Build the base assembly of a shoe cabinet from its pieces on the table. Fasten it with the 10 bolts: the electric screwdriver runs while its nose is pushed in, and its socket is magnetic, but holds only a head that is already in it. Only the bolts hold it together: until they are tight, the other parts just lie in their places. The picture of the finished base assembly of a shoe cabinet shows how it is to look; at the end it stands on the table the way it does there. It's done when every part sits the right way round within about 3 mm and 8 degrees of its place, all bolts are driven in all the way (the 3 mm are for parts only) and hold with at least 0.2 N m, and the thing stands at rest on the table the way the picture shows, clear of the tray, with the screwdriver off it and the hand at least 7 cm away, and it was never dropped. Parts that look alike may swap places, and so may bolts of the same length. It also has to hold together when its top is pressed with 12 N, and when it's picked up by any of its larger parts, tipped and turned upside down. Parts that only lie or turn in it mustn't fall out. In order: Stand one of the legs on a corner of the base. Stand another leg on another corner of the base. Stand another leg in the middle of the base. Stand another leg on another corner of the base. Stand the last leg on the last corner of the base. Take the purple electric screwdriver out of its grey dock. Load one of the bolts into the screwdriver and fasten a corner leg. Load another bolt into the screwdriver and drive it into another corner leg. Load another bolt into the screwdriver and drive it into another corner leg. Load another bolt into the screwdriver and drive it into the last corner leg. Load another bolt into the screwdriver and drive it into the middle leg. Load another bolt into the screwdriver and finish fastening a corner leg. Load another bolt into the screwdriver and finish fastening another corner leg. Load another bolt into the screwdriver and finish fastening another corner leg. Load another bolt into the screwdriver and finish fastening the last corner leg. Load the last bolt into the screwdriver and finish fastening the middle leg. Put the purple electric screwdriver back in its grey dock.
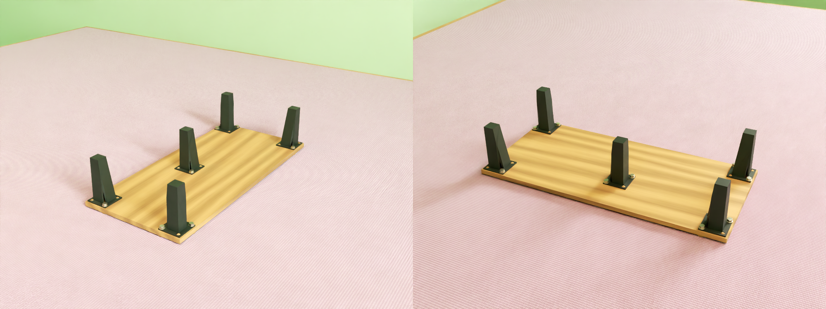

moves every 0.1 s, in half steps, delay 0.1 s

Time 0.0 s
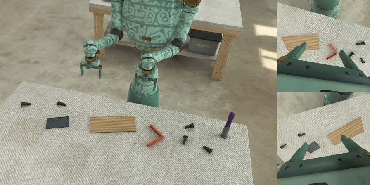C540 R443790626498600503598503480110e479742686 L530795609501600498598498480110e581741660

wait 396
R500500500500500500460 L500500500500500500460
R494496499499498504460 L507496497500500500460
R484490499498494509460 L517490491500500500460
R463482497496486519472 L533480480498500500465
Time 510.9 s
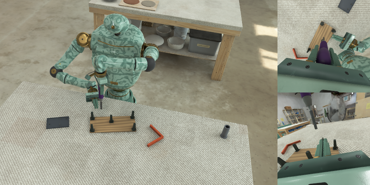C540 R454829593536501407407498464002e370818672 L461786584501600502460498592035e530743603

R529494470502488500500
R520492466
R511492473
R505496485
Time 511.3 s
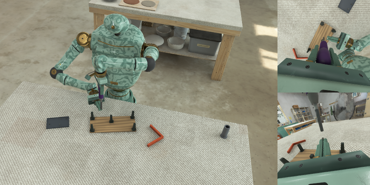C540 R459828586541502409409499459002e373817666 L461786583501600502460498592035e530743603

R503496493
hold
hold
hold
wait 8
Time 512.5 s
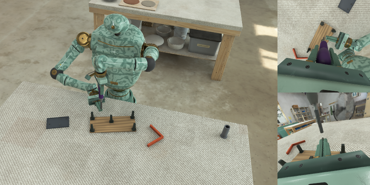C540 R460827585541502409409498459002e373817665 L461786584501600502460498592035e530743603

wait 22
L499498504
L498500509
L496504513
L497504515
L496502511
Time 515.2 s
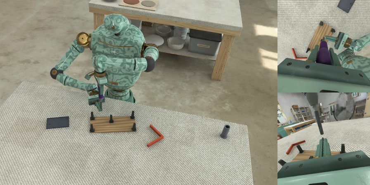C540 R460827585541502409409498459002e373817665 L460787585501600502460499592035e530743603

L497502507
L499502504
L501502504
L501502504
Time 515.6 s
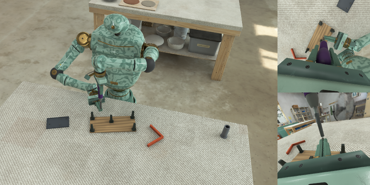C540 R460827585541502409409498459002e373817665 L460788586501600502460498592035e530744603

L501502504
L499500504
L499500504
L499500504
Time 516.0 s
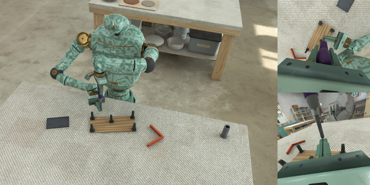C540 R460827585541502409409499459002e373817665 L460789587501600502460498592035e530744602

L499500506
hold
L501498506
L499498504
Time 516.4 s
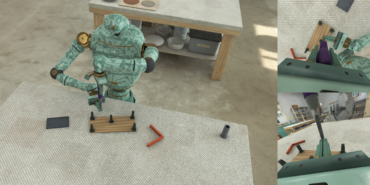C540 R460827585541502409409499459002e373817665 L460789588501600502460499592035e530744602

R500496500500500500500 L496498503
R500498500506500501500 L498498500
R500498502511500504500 L500498500502492502500e503512495
R501498504513498506500e492474479 L504500499503458504500
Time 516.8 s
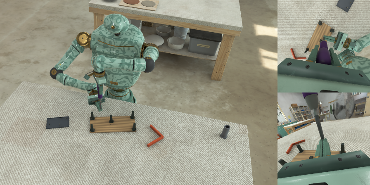C540 R459827585540507409409499460002e372816664 L459789588501600501458499591035e530745602

R500500502516498507500 L502500498502424502500e503518495
R501492504516500507500 L502494502500404500500
R501504506516500507500 L501502504500400500500
R500500500509500504500 L500496498500400500500
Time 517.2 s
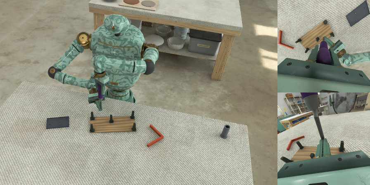C540 R459827586540519410409499459001e371810659 L459789587499600502412498547035e530748601

L500498500500398500500
L500498502500398502500
L500498502500406502500
L500498500500442500500
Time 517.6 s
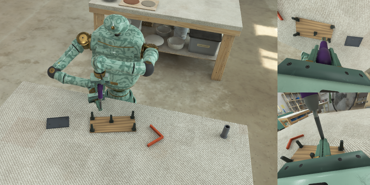C540 R459828586540521411409499459001e371810659 L460789587498600501403498475035e529751601

hold
hold
L500496502498500502500
hold
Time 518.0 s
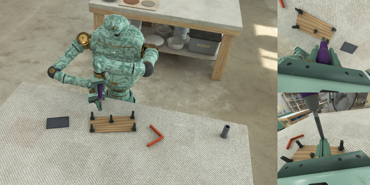C540 R459828586540521411409499459001e371810659 L459789587498600501406499467035e529751601

hold
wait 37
R500500500500500500514
R500500500500500500507
hold
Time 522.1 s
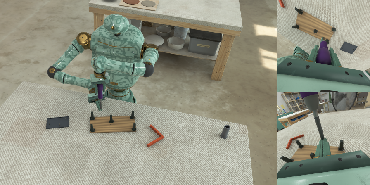C540 R459828586540521411409499459002e371810659 L459789587498600501406498467035e529751601

R500498502
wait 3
R499498504
R498498509
R497502515 L500492502
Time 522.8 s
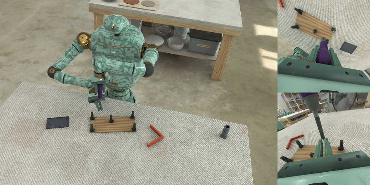C540 R459828586540521411409499459007e371810659 L459789587497600501406498467035e529752601

R496504523501502504500 L500488502
R504512524502510512500 L511486502e506500501
R516522521505518517493 L524490500
R539530513511526524500 L548498497500502500500
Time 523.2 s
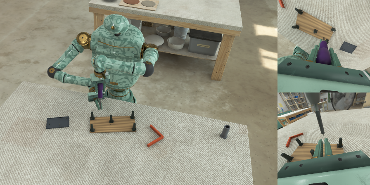C540 R459829590537523410408496462007e371811660 L460788587498600501406498467035e529751601

R558536503515532528500 L571512497
R574534492521534523500e642536435 L586518494
R583532488523536512500 L594524493502502500500
R587534486520532498500e640518466 L597524494
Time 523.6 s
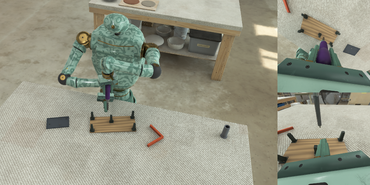C540 R472837590509539408403482483000e402820648 L476791585497600500405498468035e548755600

R585544486518526486500 L597522496500504500500
R571550487514518479500 L595524496
R553552490510512478500e559522520 L595526494500502498500
R535548491505506483500 L594526493502502498500
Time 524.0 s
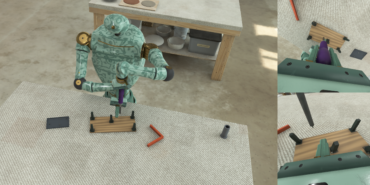C540 R487846587497549413400491498000e420823648 L494796584497600500405497470035e563759603

R519542492502502487500 L594528493
R507532495 L582532493500502500500
R502522498 L562536494
R500512498 L538540495
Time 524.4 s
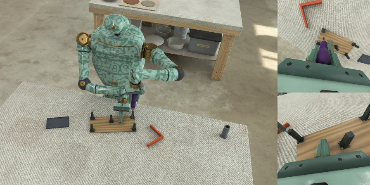C540 R492856585499551414400500501000e425827652 L516804582497600501404497471035e582764611

R498506500 L519548494
L507548493
L501546494
L497534496
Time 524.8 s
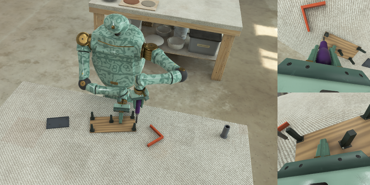C540 R492856585499551414400500501000e425827652 L519813581498600501404498471035e584768613

L498520498
L498508498500502500500
hold
hold
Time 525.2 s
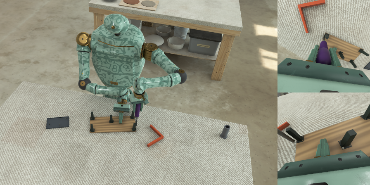C540 R492856585499551414400500501000e425827652 L519819580498600501404498472035e584771613

hold
hold
R498506500
R498508500
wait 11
L500498500
L500500500
L500502498
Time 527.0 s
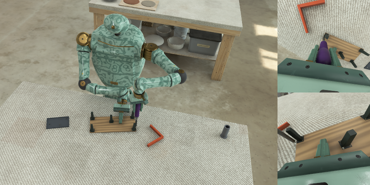C540 R492856585499550413400500501000e425827652 L519819580498600501404498472035e584771613

L497502496
hold
L500500500
L500500500
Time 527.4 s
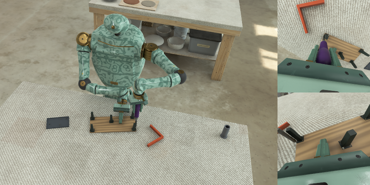C540 R492856585499550413400500501000e425827652 L519820579498600501404498472035e583771612

L500502500
R498510500 L500502500
L500502500
L498502500
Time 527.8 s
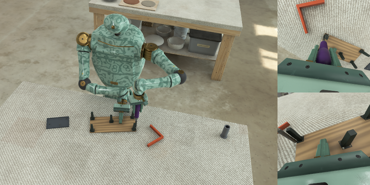C540 R492856585499550413400500501000e425827652 L519820579498600501404498472035e583771612

hold
hold
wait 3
L498500502
hold
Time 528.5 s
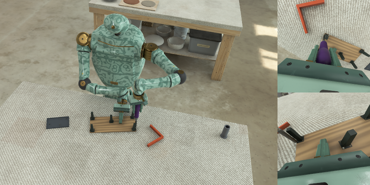C540 R492856585500550413400500501000e425827652 L518820580498600501404498472035e583771612

L500500500
L504500497
L505500495
hold
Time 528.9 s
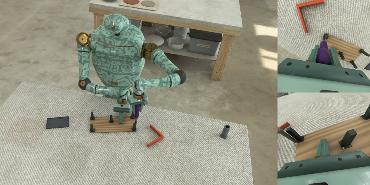C540 R492856585500550413400500501000e425827652 L519820580497600501404498472035e583772612

L500498498
L498500498
L498500500
L501500504
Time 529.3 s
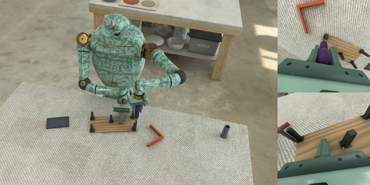C540 R492856585500550413400500501000e425827652 L519820579498600501404498472035e583771612

L503500504
hold
L498502500
L498502498
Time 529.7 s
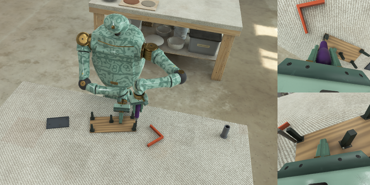C540 R492856585500550413400500501000e425827652 L519820580497600501404498472035e584772612

L498502498
hold
hold
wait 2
L497500496
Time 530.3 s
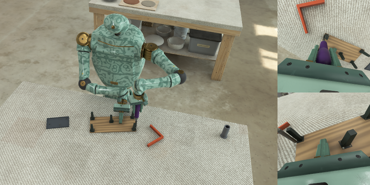C540 R492856585500550413400500501000e425827652 L519820579498600501404498472035e583771612

L495498495
L496498499
L498498502
L501498504
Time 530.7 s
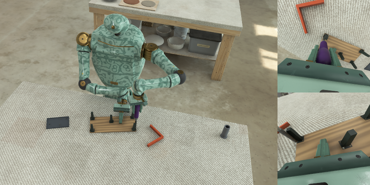C540 R492856585500550413400500501000e425827652 L518820579498600501404498472035e583771612

L503498504
L505498503
L504500501
L504500499
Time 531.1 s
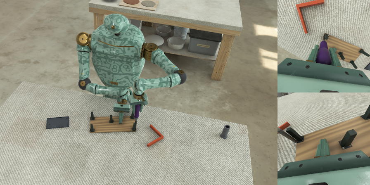C540 R492856585500550413400500501000e425827652 L519820580497600500404497472035e584772613

L504500497
L501498496
L497498494
L495498497
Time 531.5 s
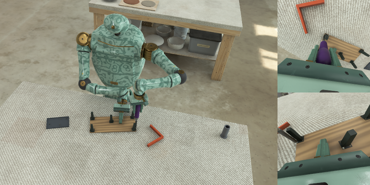C540 R492856585500550413400500501000e425827652 L519821579497600501404497472035e583772612

L496498501
L500498502
L501500504
hold
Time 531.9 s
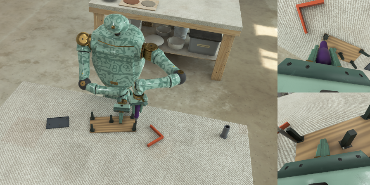C540 R492856585500550413400500501000e425827652 L519821579498600501404498472035e583772612

hold
hold
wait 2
L500500500
L500502500
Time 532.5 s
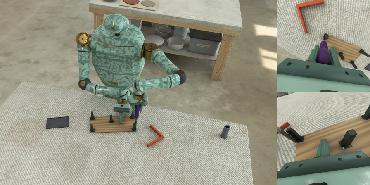C540 R492856585500550413400500501000e425827652 L519821579498600500404498472035e583772612

L500504500
L500504500
L500506500
L502508500
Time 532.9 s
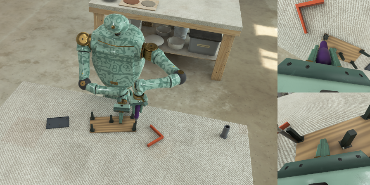C540 R492856585500550413400500501000e425827652 L518822579498600501404498472035e583772612

L502508500
L502508500
L500508500
L500508500
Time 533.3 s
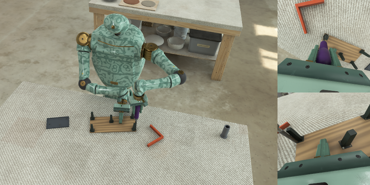C540 R492856585500550413400500501000e425827652 L519822579497600501404498472035e583773612

L500508500
hold
L500508500
hold
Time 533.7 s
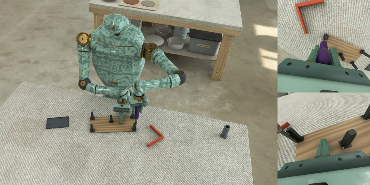C540 R492856585500550413400500501000e425827652 L519822579497600501404498472035e583773612

L500508500
hold
hold
hold
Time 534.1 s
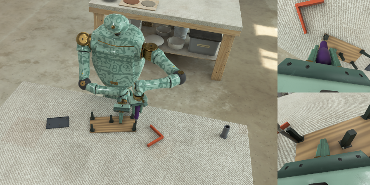C540 R492856585500550413400500501000e425827652 L518822579498600501404498472035e583773612

L502508500
hold
hold
L500508500
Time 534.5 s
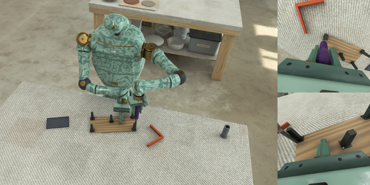C540 R492856585500550413400500501000e425827652 L519823579497600501404497472035e583773612

hold
L500508500
hold
hold
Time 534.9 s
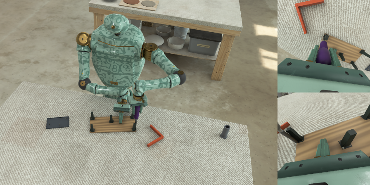C540 R492856585500550413400500501000e425827652 L518823579498600501404498472035e583773612

L500510500
hold
hold
hold
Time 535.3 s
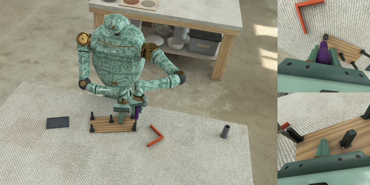C540 R492856585500550413400500501000e425827652 L518823579498600501404498472035e583773612

L502508500
hold
hold
hold
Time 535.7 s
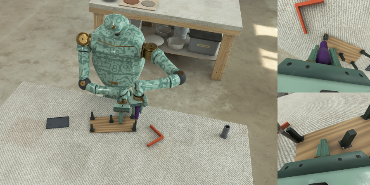C540 R492856585500550413400500501000e425827652 L518823579497600501404498472035e583773612

hold
hold
L500508500
hold
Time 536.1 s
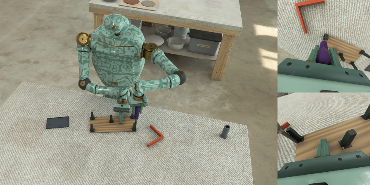C540 R492856585500550413400500501000e425827652 L518823579498600501404498471035e583773612

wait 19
L500506500
L500504500
L502498500
L502494500
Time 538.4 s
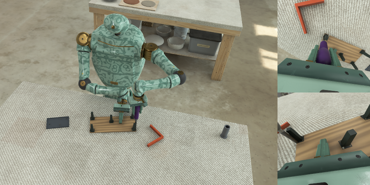C540 R492856585499550413400500501000e425827652 L518823579498600501404498472035e583773612

L502484502
R498508500 L502468502
R496504503 L503448504
R497496505e497494493 L503440506
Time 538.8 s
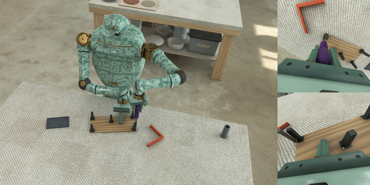C540 R492856585499550413400500501000e425827652 L519819579498600501404498472035e584771612

R497478507504502497500 L505444505
R496460509503502493514 L503452506
R485450507505506485508 L493462503502506500500
R474446501511510471500e466492492 L478472502502516500500
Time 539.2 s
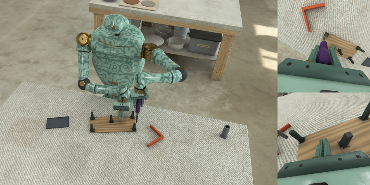C540 R491851587500552415400504502014e422826650 L520807581497600501404498472035e583764612

R458452492516516456500 L458476502500532498500
R444458486520524443500 L438474504500544498500
R436466484521530439500e454516525 L421472505502554500500
R429470481522534441500 L415470504502562500500
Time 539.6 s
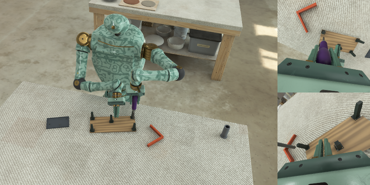C540 R481841585509561421409537519006e412828653 L509802581499600503400499499035e573759607

R423478482522538445500 L413468502500562500500
R417484483523544447500 L409466505500564502500
R416488485521548451500e499524537 L409466505500562502500
R414492486522552455500e526530540 L409468503498562502500
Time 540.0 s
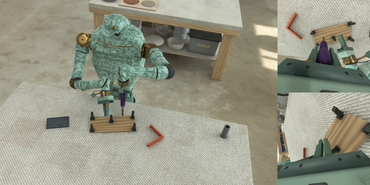C540 R466838582513568428436561546006e408830658 L493796581501600504408499539035e560754602

R410498486523554459500e543528535 L407468505498564502500
R408504489524556463500 L410470507498562502500
R409510491526558467500 L418470507498556502500
R411514490527558472500 L432474507498548502500
